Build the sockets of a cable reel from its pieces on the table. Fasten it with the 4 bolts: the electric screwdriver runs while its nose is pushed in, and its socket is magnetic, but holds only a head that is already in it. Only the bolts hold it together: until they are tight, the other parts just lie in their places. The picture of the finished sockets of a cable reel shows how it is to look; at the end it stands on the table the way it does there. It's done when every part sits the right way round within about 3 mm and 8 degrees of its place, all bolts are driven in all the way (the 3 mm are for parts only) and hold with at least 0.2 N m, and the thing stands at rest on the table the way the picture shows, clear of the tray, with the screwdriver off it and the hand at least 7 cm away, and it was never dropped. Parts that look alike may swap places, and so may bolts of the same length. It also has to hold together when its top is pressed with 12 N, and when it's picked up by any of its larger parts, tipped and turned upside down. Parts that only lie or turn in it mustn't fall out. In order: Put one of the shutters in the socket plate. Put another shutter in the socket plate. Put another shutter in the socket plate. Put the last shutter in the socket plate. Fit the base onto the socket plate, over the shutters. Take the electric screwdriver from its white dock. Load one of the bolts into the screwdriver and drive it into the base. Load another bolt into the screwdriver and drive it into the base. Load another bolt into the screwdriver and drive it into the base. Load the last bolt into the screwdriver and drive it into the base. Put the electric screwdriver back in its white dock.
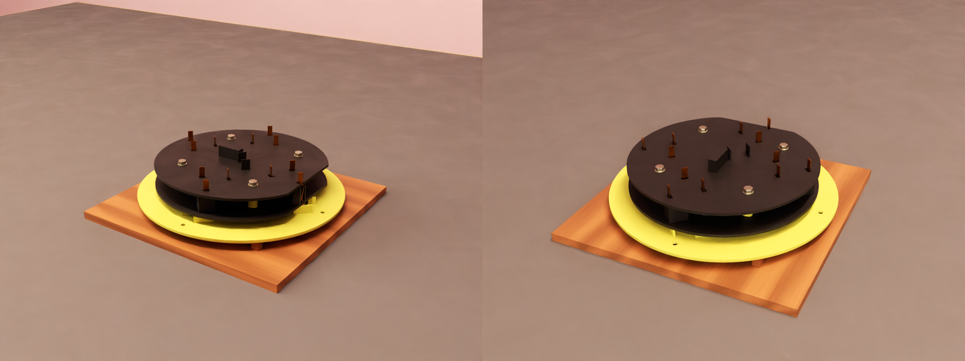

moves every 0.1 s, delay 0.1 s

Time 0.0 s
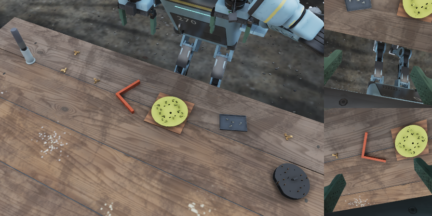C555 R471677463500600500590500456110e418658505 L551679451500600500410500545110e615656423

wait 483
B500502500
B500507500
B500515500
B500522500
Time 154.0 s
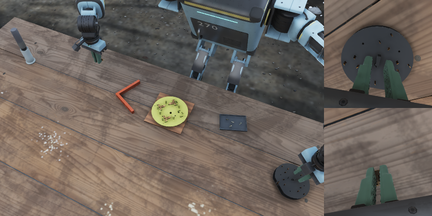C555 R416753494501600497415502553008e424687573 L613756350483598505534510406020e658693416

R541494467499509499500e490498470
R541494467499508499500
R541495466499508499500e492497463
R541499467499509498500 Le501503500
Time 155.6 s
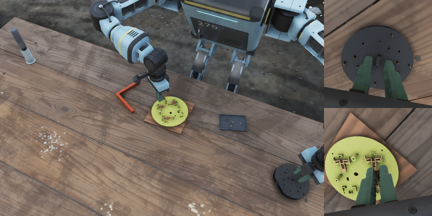C555 R490754436503599491454510588008e432690498 L613756350483598505534510406020e658693416

R535506471498507499500
R527510478499506499500
R518513485499504499500
R510514492499502499500
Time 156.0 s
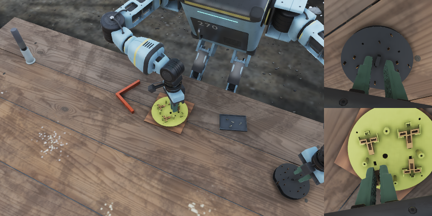C555 R504757425504599489464512592008e444692483 L613756350483598505534510406020e658693416

R504512497
R501508499
R500504500
hold
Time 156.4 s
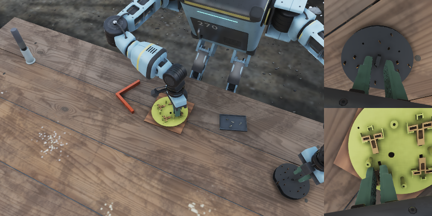C555 R506762424504599488465513593008e446695481 L613756350483598505534510406020e658693416

hold
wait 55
R500501500
R499503499501501500500
R499504499
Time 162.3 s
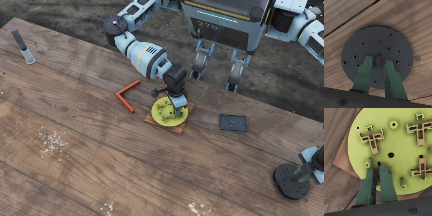C555 R506762424504599488465513593008e446696481 L613756350483598505534510406020e658693416

R499503500
hold
R499501502
hold
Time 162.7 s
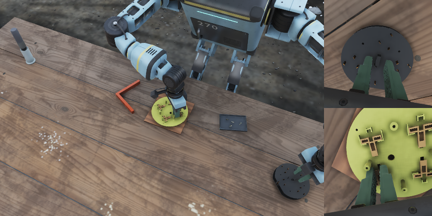C555 R505763424504599489465512593008e446696481 L613756350483598505534510406020e658693416

R500500502
R500500501503500501500
R499501501506500502500
R499502500507500503500
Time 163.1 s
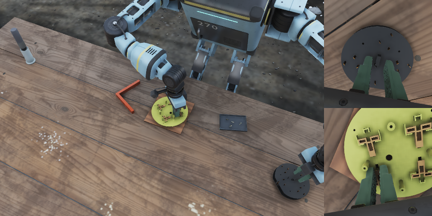C555 R505763425504599490465510593008e447696481 L613756350483598505534510406020e658693416

R500502500507500503500
R500501501505500502500
R500501500
R499502500
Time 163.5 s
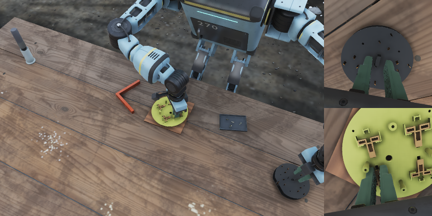C555 R505764425500600500465500594008e450696478 L613756350483598505534510406020e658693416

R499502500
hold
R499500500500500500514
R499500500500500500509
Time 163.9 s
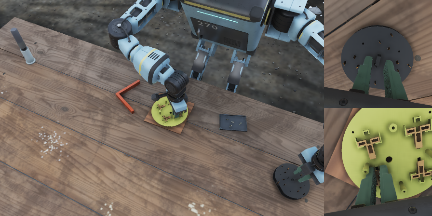C555 R504765425500600500465500594008e451696478 L613756350483598505534510406020e658693416

hold
hold
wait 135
L500501500
R501497500 L499504500
